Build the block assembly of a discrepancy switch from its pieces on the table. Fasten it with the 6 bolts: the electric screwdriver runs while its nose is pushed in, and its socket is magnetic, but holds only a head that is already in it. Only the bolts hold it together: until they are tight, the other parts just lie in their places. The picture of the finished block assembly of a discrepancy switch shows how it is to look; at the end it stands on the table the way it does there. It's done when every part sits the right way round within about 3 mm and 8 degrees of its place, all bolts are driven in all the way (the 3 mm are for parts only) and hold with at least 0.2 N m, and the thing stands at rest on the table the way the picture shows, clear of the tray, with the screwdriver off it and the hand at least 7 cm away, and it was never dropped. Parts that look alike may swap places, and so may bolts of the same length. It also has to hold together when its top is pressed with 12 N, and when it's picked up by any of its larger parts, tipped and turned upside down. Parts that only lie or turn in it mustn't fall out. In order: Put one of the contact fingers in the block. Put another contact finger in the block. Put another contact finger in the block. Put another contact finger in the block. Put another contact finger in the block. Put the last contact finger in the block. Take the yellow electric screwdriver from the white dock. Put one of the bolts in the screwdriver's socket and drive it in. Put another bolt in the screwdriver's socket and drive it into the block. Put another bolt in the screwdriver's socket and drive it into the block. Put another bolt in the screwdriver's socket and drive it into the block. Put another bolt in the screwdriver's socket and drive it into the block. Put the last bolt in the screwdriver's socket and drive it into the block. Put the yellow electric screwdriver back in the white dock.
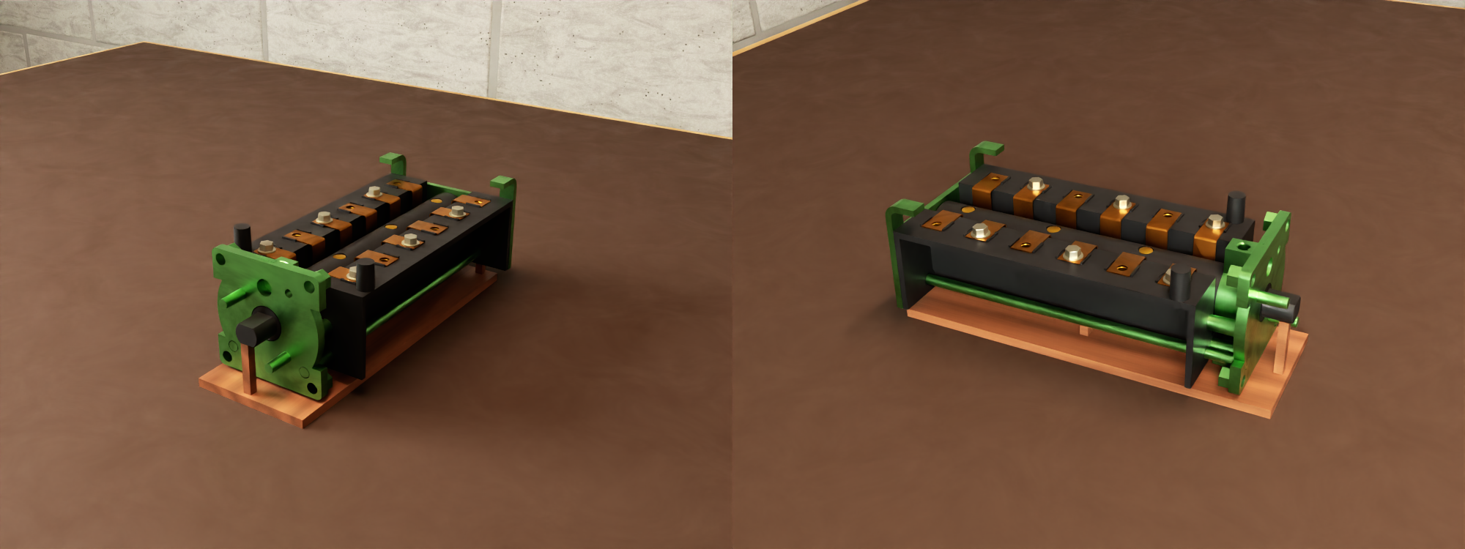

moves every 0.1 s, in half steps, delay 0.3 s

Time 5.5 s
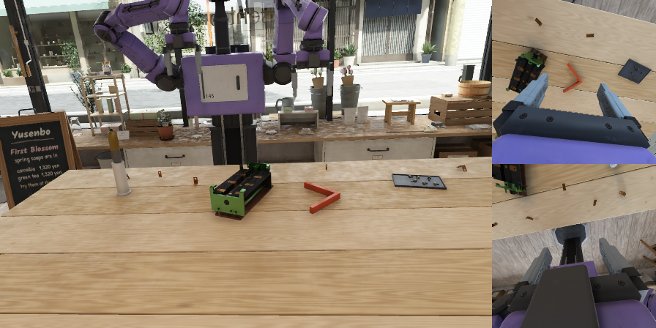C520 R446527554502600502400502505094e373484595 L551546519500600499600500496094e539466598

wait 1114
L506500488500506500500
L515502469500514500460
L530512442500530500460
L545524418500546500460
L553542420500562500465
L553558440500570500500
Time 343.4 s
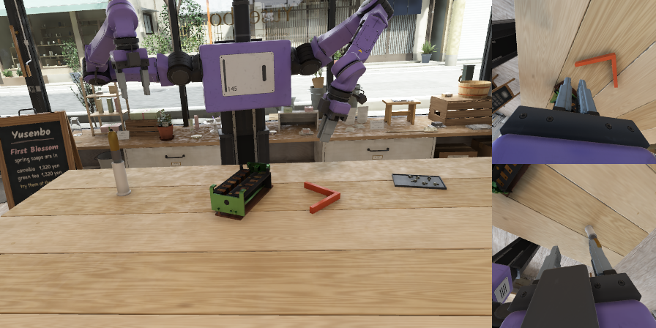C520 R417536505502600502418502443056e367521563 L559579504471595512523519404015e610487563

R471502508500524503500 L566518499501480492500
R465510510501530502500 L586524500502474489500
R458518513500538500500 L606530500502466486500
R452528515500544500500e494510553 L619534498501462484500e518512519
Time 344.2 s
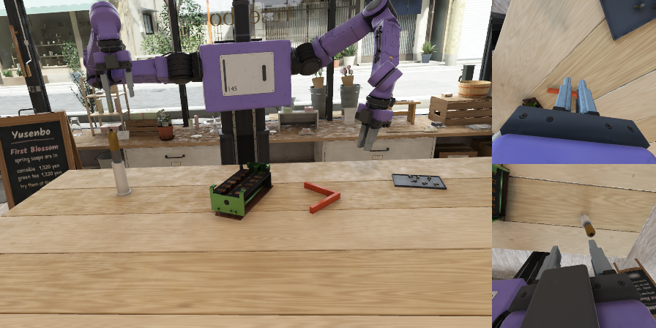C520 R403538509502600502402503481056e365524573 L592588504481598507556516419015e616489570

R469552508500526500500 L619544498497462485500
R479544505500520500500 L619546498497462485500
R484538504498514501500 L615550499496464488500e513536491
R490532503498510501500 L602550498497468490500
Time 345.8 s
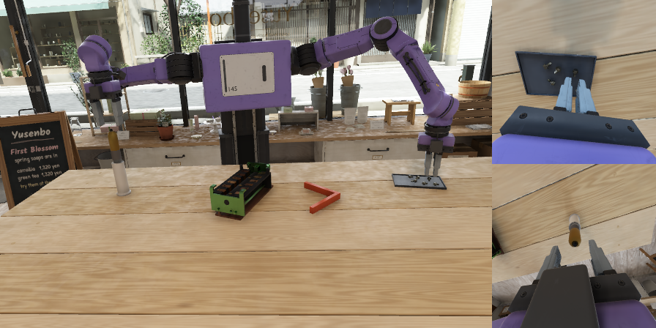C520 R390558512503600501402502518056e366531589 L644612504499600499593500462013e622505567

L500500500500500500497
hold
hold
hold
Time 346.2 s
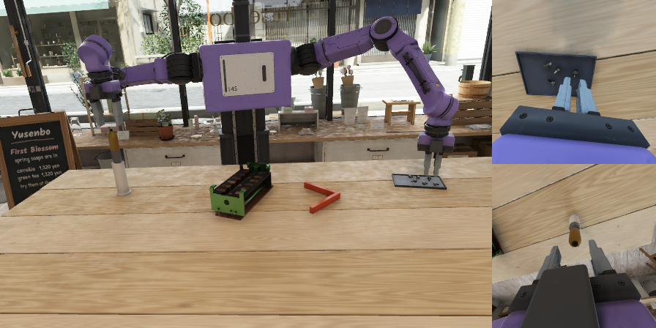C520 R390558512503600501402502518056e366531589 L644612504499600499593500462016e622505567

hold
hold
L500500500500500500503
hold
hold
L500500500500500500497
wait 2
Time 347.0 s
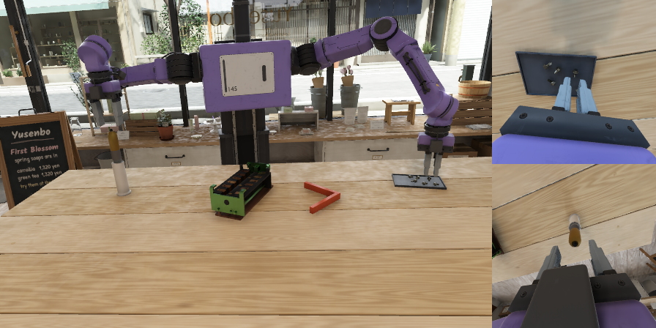C520 R390558512503600501402502518056e366531589 L644612504499600499593500462016e622505567

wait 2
R498512501
R498528501 L500500500500500500503
R497550502
R497562502 L500498500500500500497
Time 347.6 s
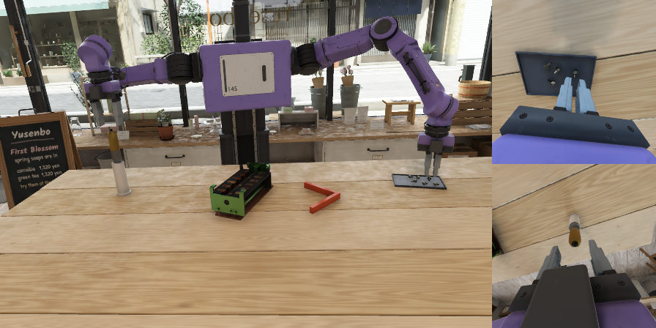C520 R390558512503600501402502518056e366531589 L644612504499600499593500462013e622505567

R497568502e508530514
R498566501
R500556500
R500546500
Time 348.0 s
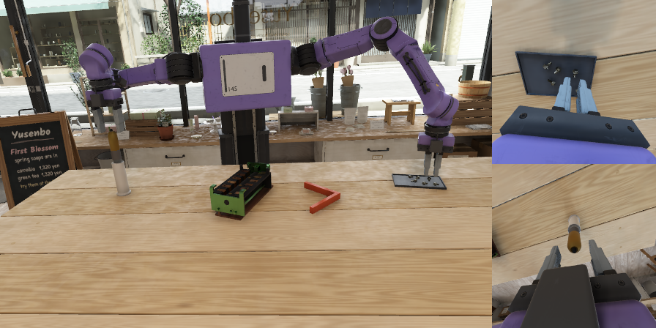C520 R389566512503600501402502518056e366534591 L644612504499600499593500462013e622505567

R500534500
R498526501 L500500500500500500503
R498518501
R498514501 L500500500500500500497
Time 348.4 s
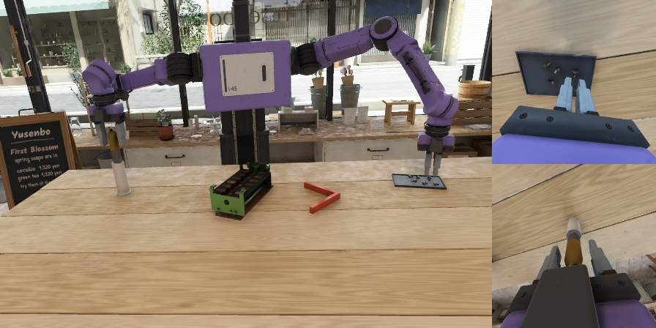C520 R389576512503600501402502518056e367538593 L644612504499600499593500462013e622505567

R500510500
R500508500
hold
R500502500
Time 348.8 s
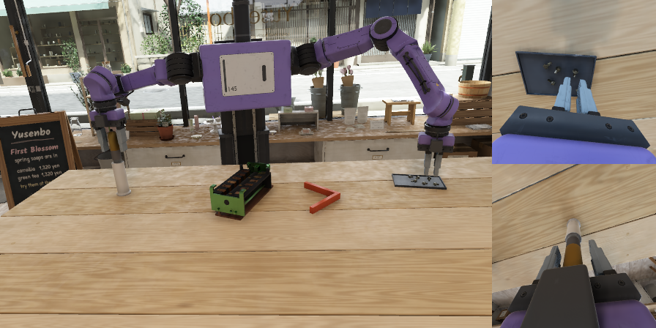C520 R389580512503600501402502518056e368539594 L644612504499600499593500462013e622505567

hold
R500500500500500500460 L498500501500500500503
R500500500500500500460
R500500500500500500464 L500500500500500500497
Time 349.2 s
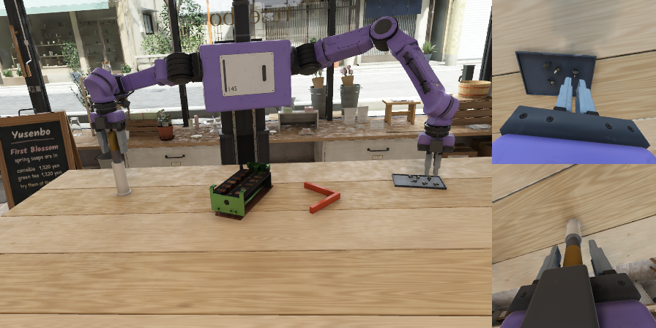C520 R389581512503600501402502518056e368539594 L644612504499600499593500462013e622505567

hold
hold
hold
hold
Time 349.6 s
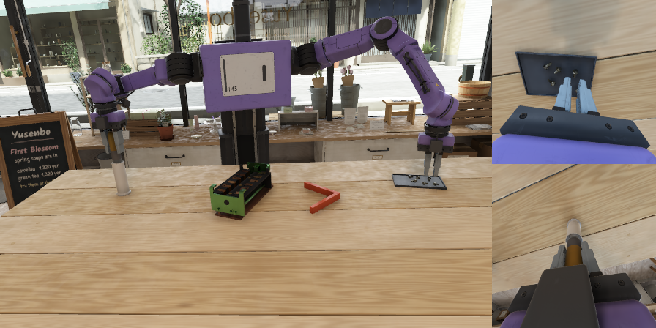C520 R389581512503600501402502518030e368539594 L644612504499600499593500462015e622505567

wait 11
R498486501
R498466501
R498438501
R500418500
R502408499
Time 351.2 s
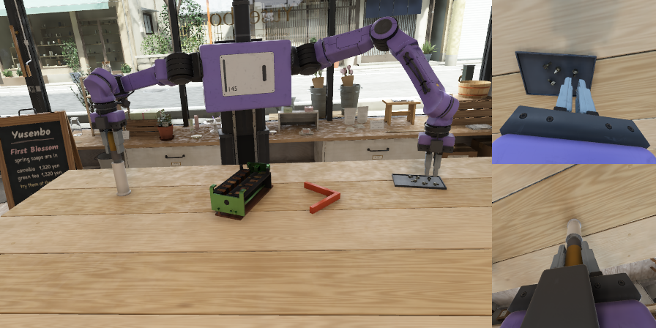C520 R389581512503600501402503518030e368539594 L644612504499600499593500462013e622505567

R502406499
R502408499
R500408500
R500416500
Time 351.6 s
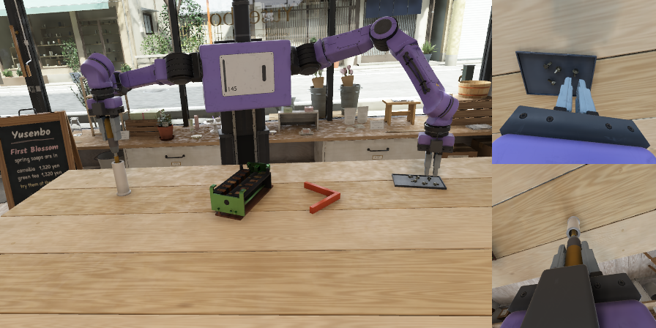C520 R389569512503600501402502518030e367535592 L644612504499600499593500462013e622505566

R501430502
R502454499
R500476500
hold
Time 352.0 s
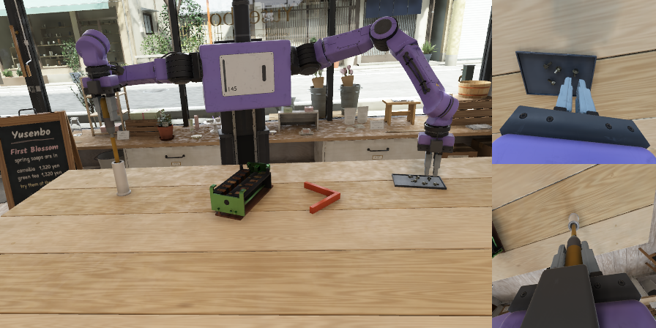C520 R389553512503600501402502518030e365529588 L644612504499600499593500462013e622505567

hold
hold
hold
hold
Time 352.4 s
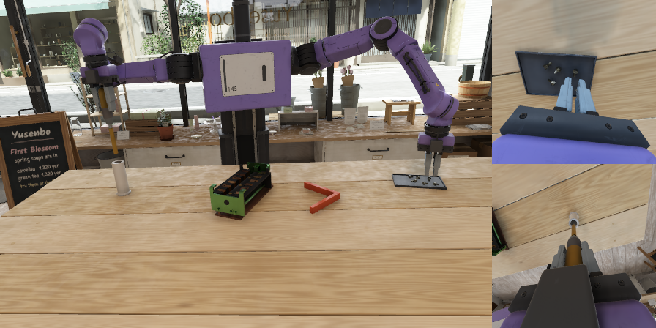C520 R389547512503600501402502518030e365526587 L644612504499600499593500462013e622505567

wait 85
L500504500
L498508501500502500500
L500512503500504500500
L500512503
L501514502500504500500
L501514502
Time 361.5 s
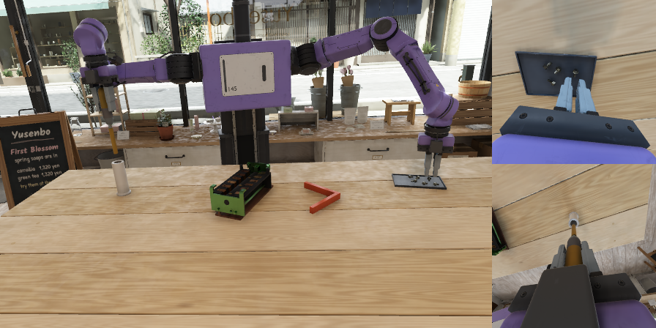C520 R389547512503600501402502518030e365526587 L644613504499600499593500462013e622505566

L500514500
L500514500500502500500
L500514500
L501512502
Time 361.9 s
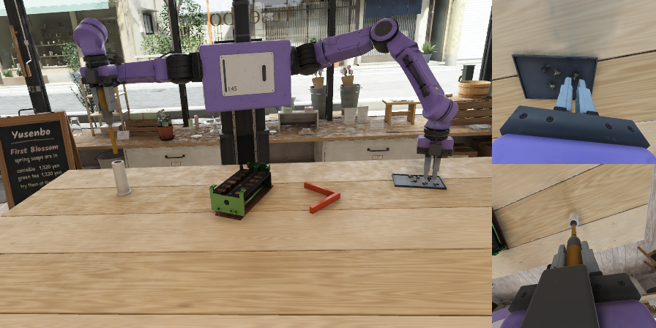C520 R389547512503600501402502518030e365526587 L644615505499600499592500460013e622506566

L502510499
L500508500
L500506500
hold
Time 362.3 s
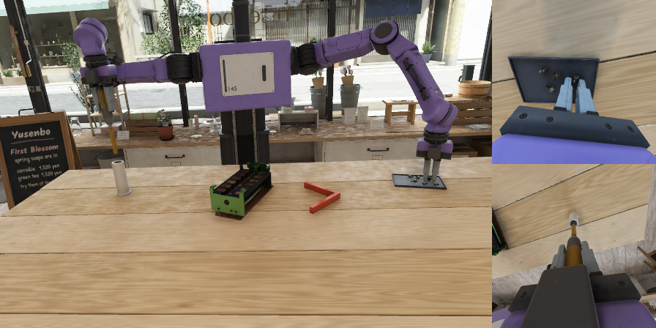C520 R389547512503600501402502518030e365526587 L643617505499600499591500459013e621508565

hold
hold
L500502500500500500497
L500502500500500500497
L500500500500500500497
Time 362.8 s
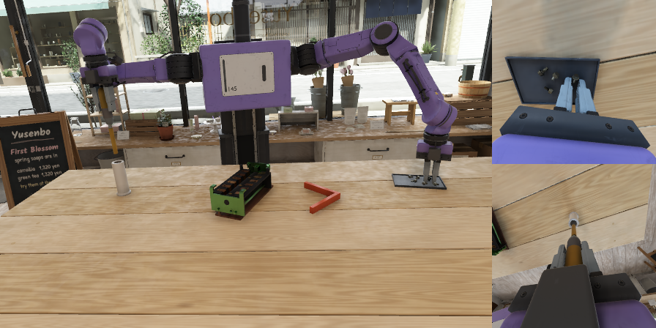C520 R389547512503600501402502518030e365526587 L644618505499600499591500459013e621509564

hold
L501502502500500500497
hold
hold
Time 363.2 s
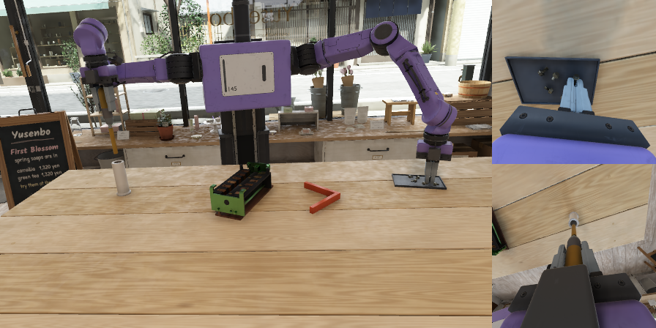C520 R389547512503600501402502518030e365526587 L644618505499600499591500459005e621509564

L501502502500500500506
hold
hold
hold
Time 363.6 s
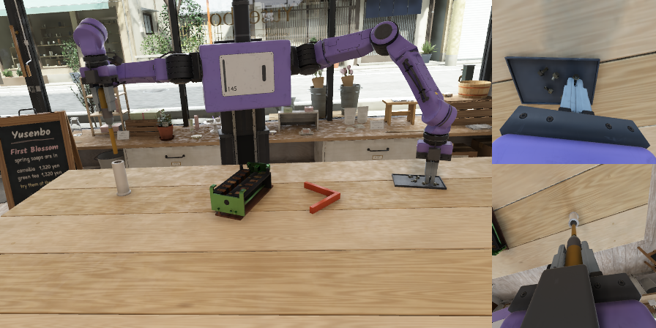C520 R389547512503600501402502518030e365526587 L644618505499600499591500459004e621508564

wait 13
R507494500 L500496500500500500490
R520482498500498497500 L498478501
R543472491501498494500 L487456499500494503500e504476519
R576468485501496492500 L458440496500476510500
R604474480501494487500 L423436492501458519500
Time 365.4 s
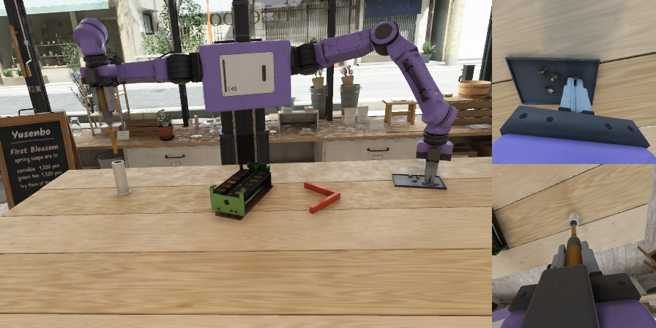C520 R390547512503600501402502518030e365526587 L644618505499600499591500459004e621508564

R621482477501492484500 L395444491505444524500
R627488475502492482500 L380454490508438529500
R629492477502492482500 L374464492511434529500e484466494
R631494477502494482500 L373468491512434531500
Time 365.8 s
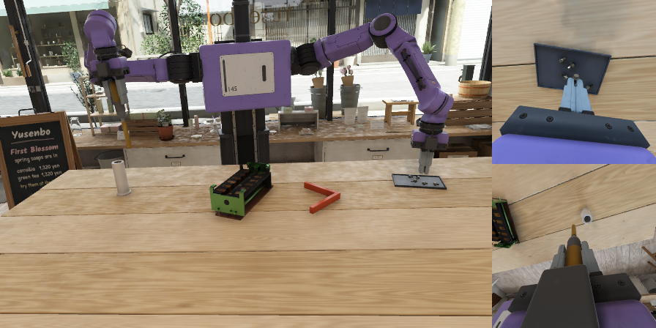C520 R403542509508600502401507515030e365523579 L635608504493600498596506474004e621502568

R631496477500494483500 L373472491515434531500
R630500475500494483500 L374476489518434532500
R629502474500492483500 L373478488522434531500
R629504474500492483500 L373480488525436531500
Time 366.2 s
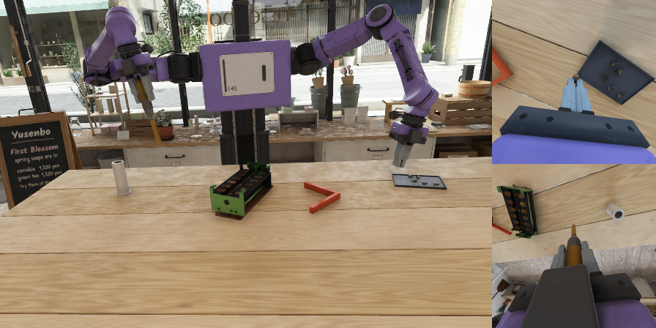C520 R426541505518598504402517511030e366521565 L613602503477597498596523514004e618495567

R630504475499492481500 L371482489528438532500
R631504477499494481500 L370482490529438531500e482498476
R631506477499494481500 L370484490532440531500
R631506477497494482500 L371484492534440530500
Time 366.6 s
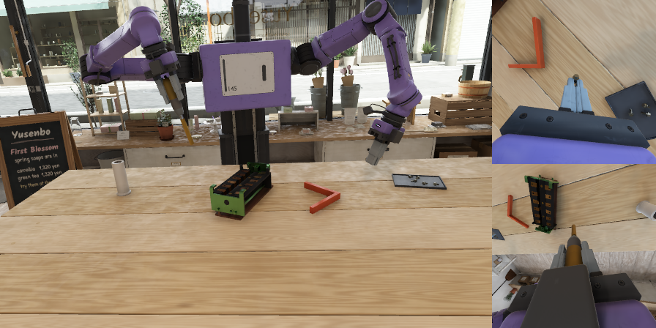C520 R449541501527596506404526507030e372518549 L591598501461592498578534553004e614491563

R629508477497494482500e564504424 L373486491537442530500
R629510477497494482500 L373484491539444531500
R629512477499494481500 L374486489542446531500
R624514477497494482500e575514436 L381484492543450528500
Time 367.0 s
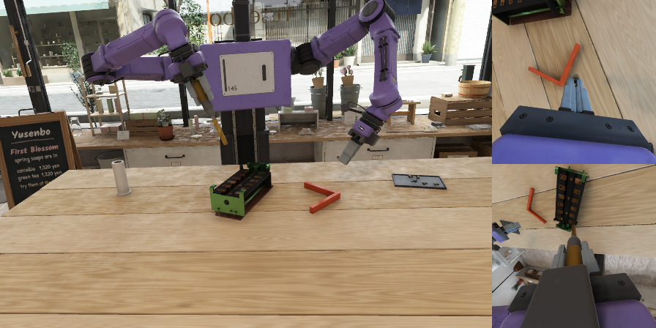C520 R472543497536593507407536503030e381517534 L568595499446584498546531583004e610491559

R611514479497494485500 L395488491539458526500
R592514483498496487500 L413490491532466521500
R569514487497498490500 L432494495524474517500
R550512491e533516481 L448494496519480513500
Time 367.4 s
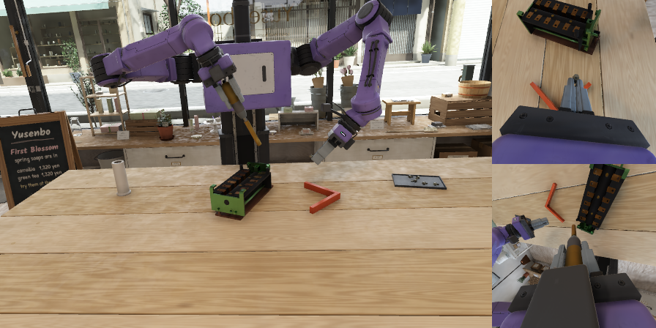C520 R494545493545589508411545499030e394518522 L546592497432574499513513598004e606492553

R534512495498498494500 L462496498514486509500
R522510496 L474496499510490507500
R513504498 L486496498
hold
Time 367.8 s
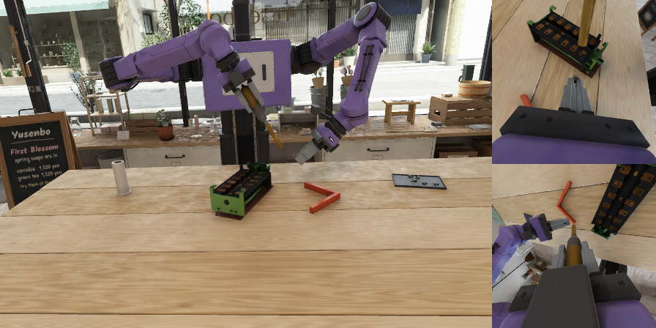C520 R507548491549587508413549498030e403520516 L534591496425567499497498600004e603494548

hold
R498498501
hold
L498500501
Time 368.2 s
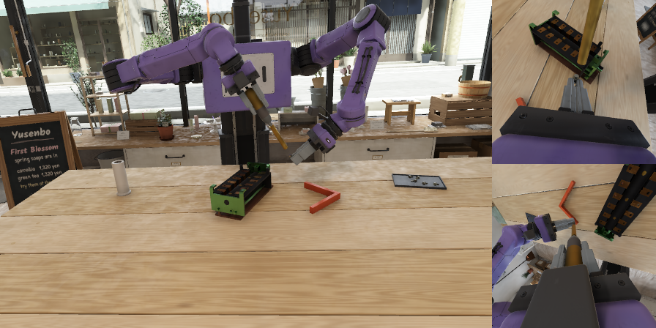C520 R509549491550586509414551497030e406522515 L532591495424565498493495600004e602496548

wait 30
R500502500
R503512500499500498500
R506520498499502496500
R507522500
R507516500
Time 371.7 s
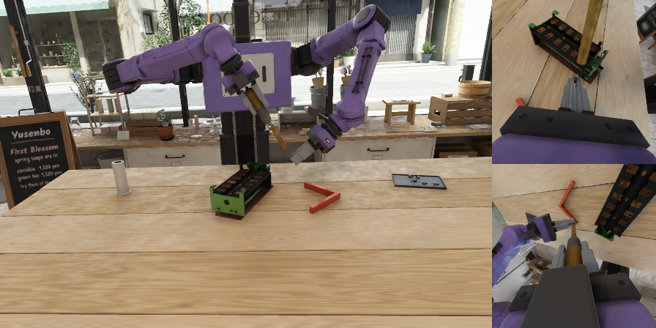C520 R509549490550586509414551497030e405522515 L532591496424565499494495600004e602496548

R506510501
R506506501 L501498502
R504504502
R503502500
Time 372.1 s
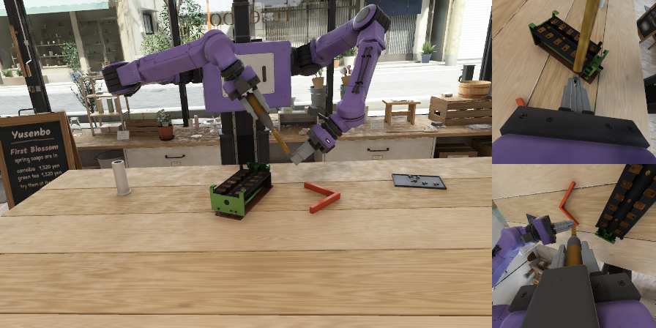C520 R510553490552585508415552497030e405524515 L531591496424565499494495600004e602496548

hold
R500500500
hold
L500500500
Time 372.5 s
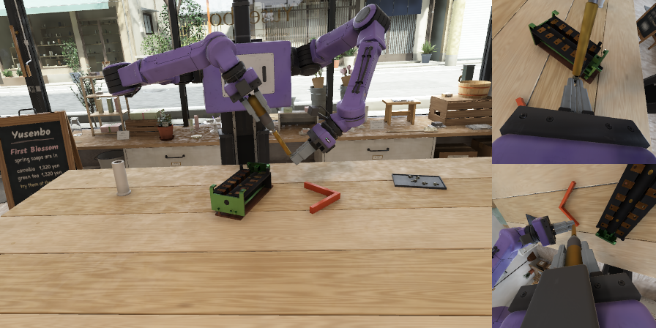C520 R511554490552585508415552497030e406524514 L532590496424565499494495600004e602496548

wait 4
R501500502
R501502502
R502504503
R501504502
R501504502
R503504500
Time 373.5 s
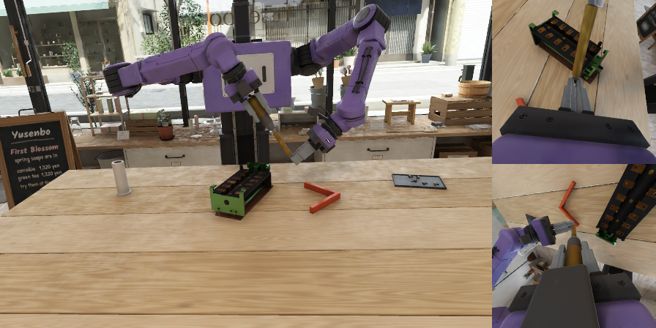C520 R511554490552585508415552497030e406525514 L532590496424565498494495600004e602496548

R504506502
hold
R504506502
hold
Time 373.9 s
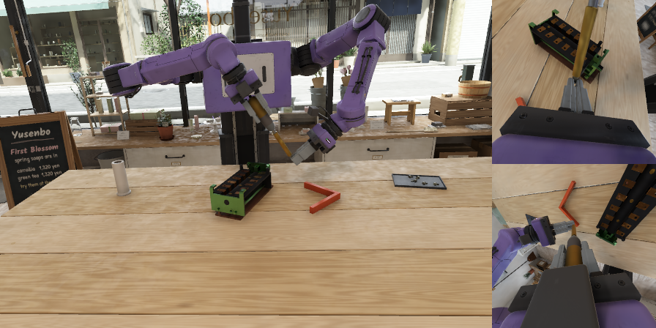C520 R511555490552585508415552497030e406525514 L532591496424565499494495600004e602496548

R503506500
R503506500
hold
R504506502
hold
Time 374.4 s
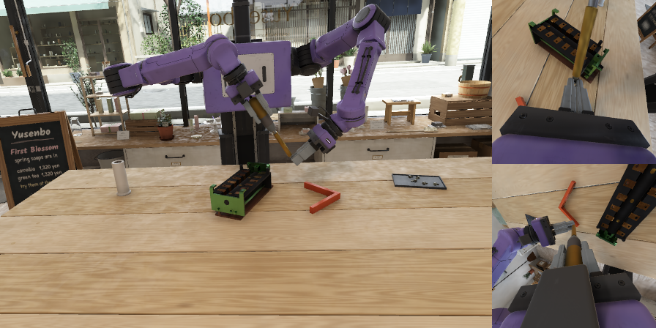C520 R512555490552585508415552497030e406525514 L532591496424565499494495600004e602496548

R504506502
R503506500
R503504500
R503504500
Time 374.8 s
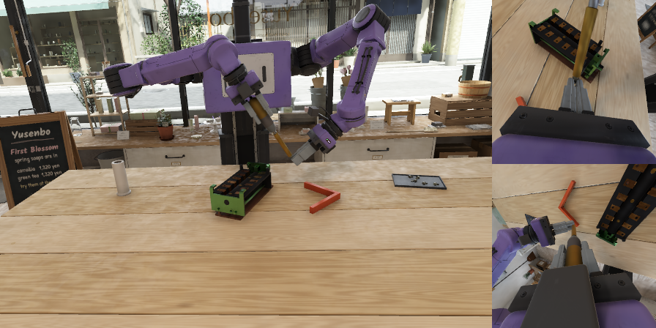C520 R512556491552585508415552497030e406525514 L532591496424565499493495600004e602496548

hold
R503504500
R503504500
hold
R503504500
hold
R503504500
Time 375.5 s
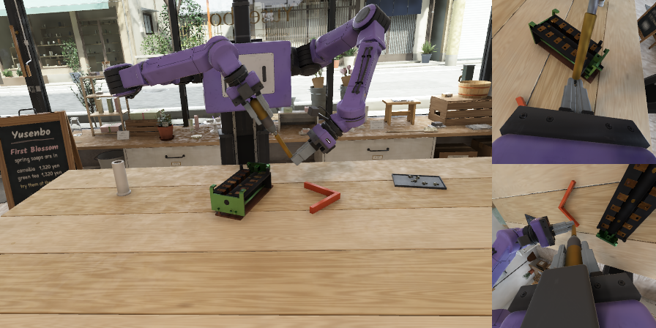C520 R512557491552585508415552498030e406525514 L532591496424565498493495600003e602496548

hold
hold
R500500500
R498496501
Re500506500
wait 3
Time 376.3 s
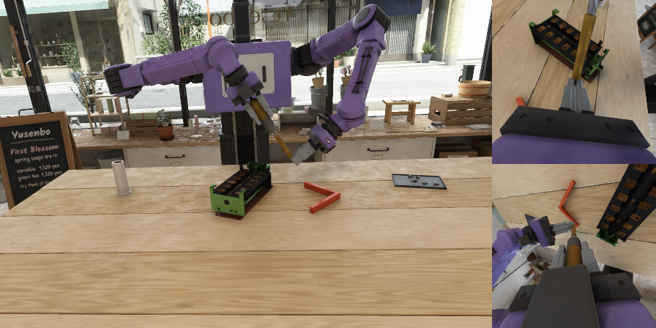C520 R512556491552585508415552498030e406525514 L532591496424565499493495600003e602496548

hold
hold
hold
hold
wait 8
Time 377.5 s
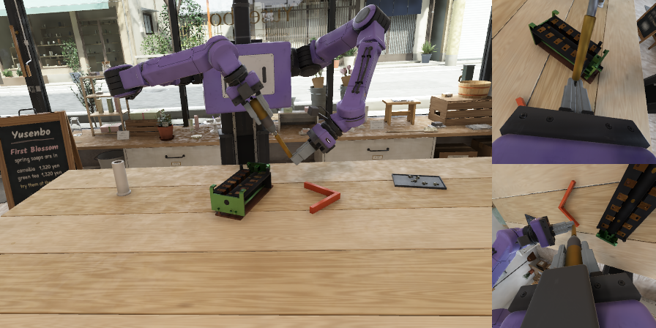C520 R512556491552585508415552497030e406526514 L532591496424565498493495600003e602496548

hold
hold
hold
hold
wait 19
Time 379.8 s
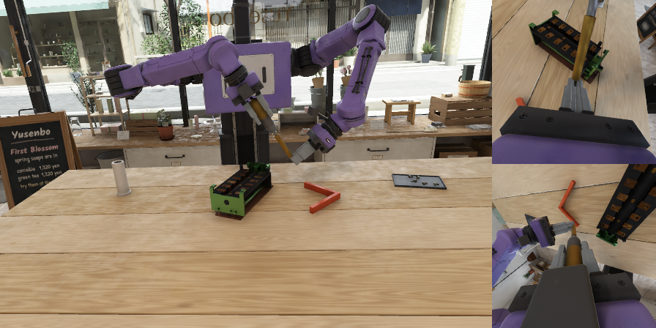C520 R512556491552585508415552497030e406526514 L532591496424565498493495600003e602496548

hold
hold
hold
hold
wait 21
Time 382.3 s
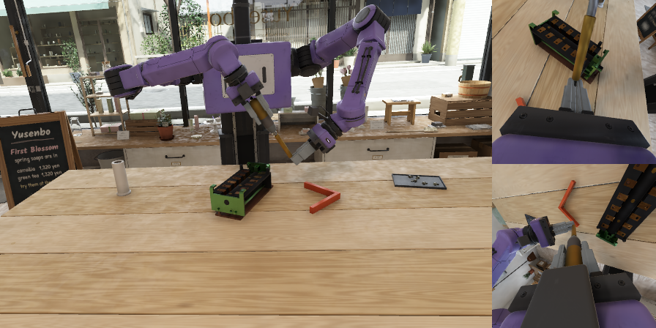C520 R512556491552585508415552497030e406526514 L532591496424565498493495600003e602496548

hold
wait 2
L498500501500500500514
L498500501500500500508
hold
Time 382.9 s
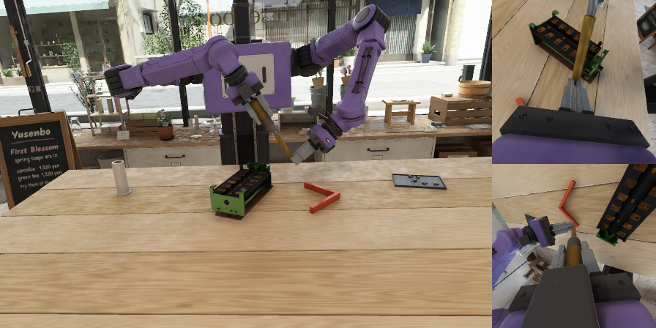C520 R512556491552585508415552497030e406526514 L532591496424565498493495600004e602496548

hold
L503498500
R497494500 L518486502
R494488499 L540474501500500497500
R487480499 L576474502502500489500
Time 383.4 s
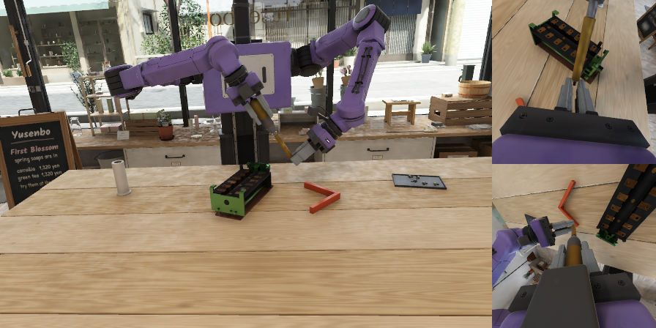C520 R512556491552585508415552497030e407526514 L531591496424565498493495600012e602496548

R486474501 L607486502504500478500
R485472503499500506500 L630500503504500468500
R486474505498500514500 L636510501504500460500
R490480510498500524500 L639516501504498458500
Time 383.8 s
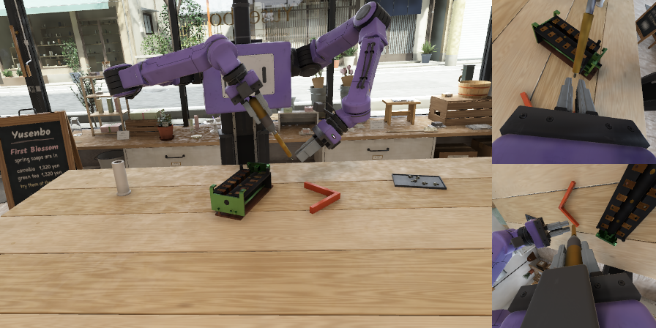C520 R511555490552585508415552497030e406525514 L538587496425566499493495600012e604493551

R494488512497500530500e533460488 L642520502504498458500
R498496514496500532500 L643520503503498456500
R499500516496500532500 L643522503505498455500
R501502514497500530500 L642522502505498455500
